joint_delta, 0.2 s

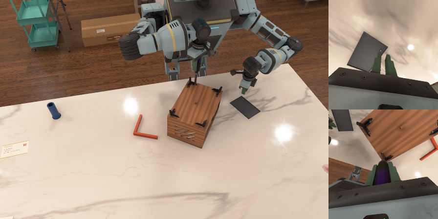R joints 130 30 -80 122 -71 97 60, 361 -86 293, 0 1 -100, 56 -83 -1, 29. L joints 87 47 -74 124 74 -103 119, 378 212 75, -10 10 -99, -70 70 14, 12. Torso joints 404. Base. Camera 1256 -431 1082, -63 13 -76, 20 98 -1

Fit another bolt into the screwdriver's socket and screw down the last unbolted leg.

R496497496503495497504471 B500500500
